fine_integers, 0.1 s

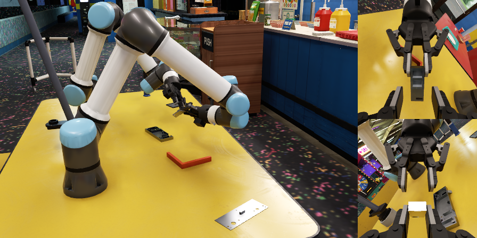R 485 -160 158, -52 85 -10, 65 32 -69, 21. L 465 -83 174, 0 -91 -42, -65 -32 69, 38. Camera 168 -1567 618, 19 93 -32, 98 -21 -3
48474,-15967,15765,-13037,-10506,-1874,2132,46478,-8322,17427,19113,-7037,4546,3783

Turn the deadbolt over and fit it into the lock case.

48468,-15961,15778,-13030,-10497,-1876,17,46481,-9534,16889,19100,-7089,4624,3783
